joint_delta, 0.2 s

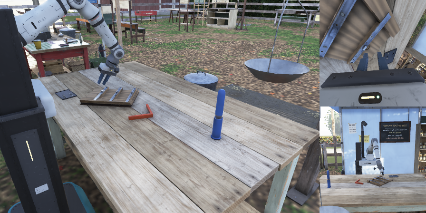R joints 77 57 89 27 58 81, 264 -483 104, 30 42 -86, -11 91 41, 26. Torso joints 585. Base. Camera -1024 8 578, 73 -53 -44, -59 -81 0

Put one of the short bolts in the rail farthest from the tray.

R484515491517548428500 B500500500
